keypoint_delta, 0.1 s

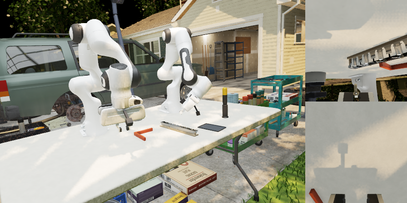R -151 287 922, -5 99 13, -92 1 -39, 24. L 167 354 1414, -70 71 0, -7 -7 -99, 6. Camera 447, -1 19 98, 100 8 0

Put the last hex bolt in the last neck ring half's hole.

R500500500 L475514523475464479467463470
